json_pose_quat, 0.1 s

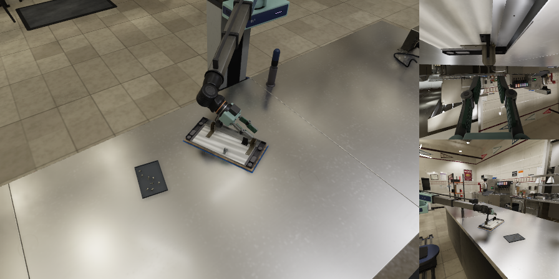R 832 -617 852, 80 40 -45, -45 89 -2, 32. Base. Camera 1376 -1156 1647, -56 36 -74, 54 84 -1
{"arm": {"position": [0.832, -0.617, 0.852], "rotation": [0.512, -0.202, 0.827, 0.115], "gripper": 0.032}, "base": [0.000, 0.000, 0.000]}

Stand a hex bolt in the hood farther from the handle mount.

{"arm": {"position": [0.832, -0.617, 0.854], "rotation": [0.513, -0.202, 0.826, 0.115]}}
